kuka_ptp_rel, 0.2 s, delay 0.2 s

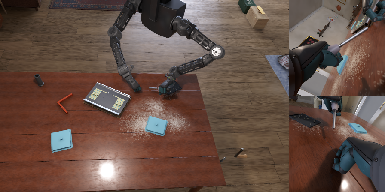R joints 58 1 -82 59 90 -51 -27, 469 175 4, -27 6 -96, 20 98 0, 4, tips 18 33 107, 18 61 108, 7 44 74, -10 40 66. L joints 65 88 -117 129 -41 -61 96, 439 408 84, 56 40 -73, -83 23 -51, 0, tips 36 -63 103, 20 -35 72, 6 -34 71, -9 -31 65. Torso joints 404. Base. Camera 1365 851 1419, -50 -33 -80, -64 77 8

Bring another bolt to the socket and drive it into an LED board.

R: PTP_REL {A1 -0.17, A2 -0.14, A3 -0.03, A4 -0.20, A5 -0.06, A6 0.12, A7 -0.11}
R: GRIP(3.6)
L: PTP_REL {A1 0.00, A2 0.05, A3 0.00, A4 0.03, A5 -0.01, A6 0.03, A7 -0.01}
L: SET_middle({middle_x -1.4, middle_y 0.0, middle_z 0.0})
